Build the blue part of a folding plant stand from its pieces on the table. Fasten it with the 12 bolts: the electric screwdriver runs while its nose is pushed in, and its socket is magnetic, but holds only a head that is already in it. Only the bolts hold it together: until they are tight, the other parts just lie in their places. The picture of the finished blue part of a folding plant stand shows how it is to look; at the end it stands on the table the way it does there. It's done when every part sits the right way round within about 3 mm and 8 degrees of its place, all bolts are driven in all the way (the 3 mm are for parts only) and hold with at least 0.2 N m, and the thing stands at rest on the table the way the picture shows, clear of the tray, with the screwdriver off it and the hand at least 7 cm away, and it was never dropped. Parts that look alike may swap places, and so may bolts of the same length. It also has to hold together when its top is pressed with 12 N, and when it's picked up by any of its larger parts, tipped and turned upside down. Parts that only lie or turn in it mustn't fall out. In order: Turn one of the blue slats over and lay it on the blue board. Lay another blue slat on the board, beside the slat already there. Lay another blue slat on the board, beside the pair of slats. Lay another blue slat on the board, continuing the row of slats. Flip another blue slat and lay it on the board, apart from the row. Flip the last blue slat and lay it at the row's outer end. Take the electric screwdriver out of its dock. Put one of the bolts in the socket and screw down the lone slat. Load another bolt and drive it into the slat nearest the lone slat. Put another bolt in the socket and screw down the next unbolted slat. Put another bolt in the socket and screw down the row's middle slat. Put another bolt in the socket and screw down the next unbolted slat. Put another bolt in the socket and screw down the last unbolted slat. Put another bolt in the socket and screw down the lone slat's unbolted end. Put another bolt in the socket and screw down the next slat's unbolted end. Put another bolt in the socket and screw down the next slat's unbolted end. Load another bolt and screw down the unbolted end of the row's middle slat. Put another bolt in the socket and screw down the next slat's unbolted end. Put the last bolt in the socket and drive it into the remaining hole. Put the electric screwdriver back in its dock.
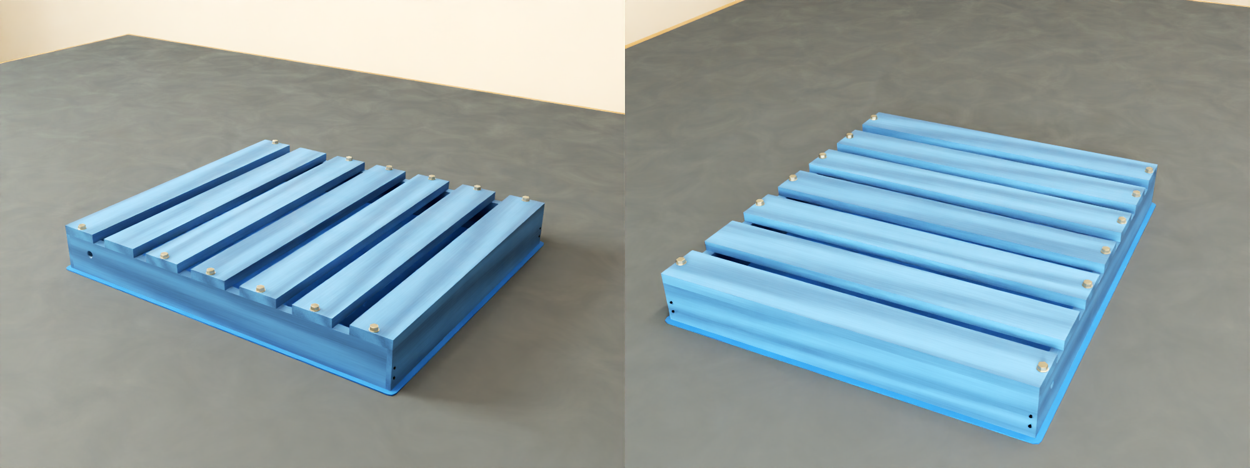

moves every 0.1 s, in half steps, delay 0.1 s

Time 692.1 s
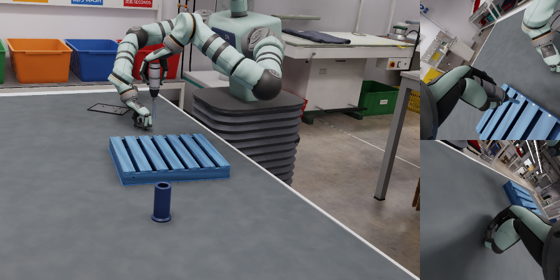C520 R451641649501600500583499445000t515531590i516547591m506536557e434569727 L465584604501600500600499505026t512482604i520445605m505444605e550573582

hold
R502498502
R502492502
R500480502500498500500 Lt503475492
R500468500500494500500
R500460500500488500500t500499500i500499499m500500503
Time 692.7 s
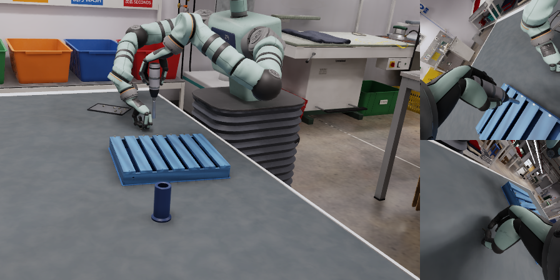C520 R451636649501600500585499448000t515531590i515551593m506536557e433567727 L465584604501600500600499505026t512482604i520445605m505444605e550573582

R498456500500484500500i500498499m499500506
R498462500500486500500
R500472500500490500500t500500501i500498500m500500502e504506494
R500484502500494500500m500500501
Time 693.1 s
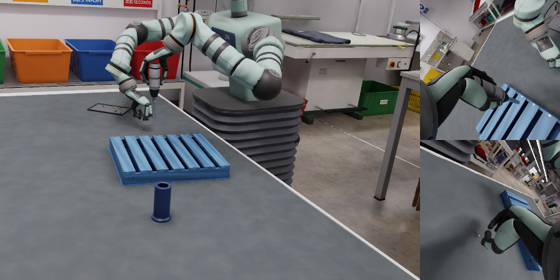C520 R450630648501600500590499456000t515530590i515549592m505536562e433565725 L465584604501600500600499505026t512482604i520445605m505444605e550573582

hold
hold
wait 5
R502502504
R504512506
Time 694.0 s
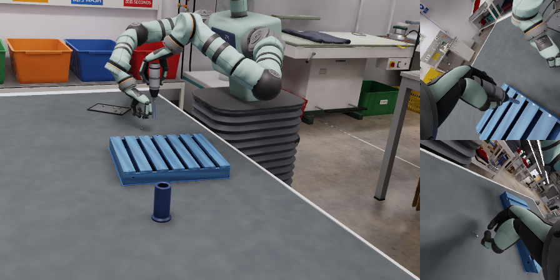C520 R450630648501600501590499456000t515530591i515549592m505536562e433566725 L465584604501600500600499505026t512482604i520445605m505444605e550573582

R506524508498500500500
R506532510
R506532510
R506528508
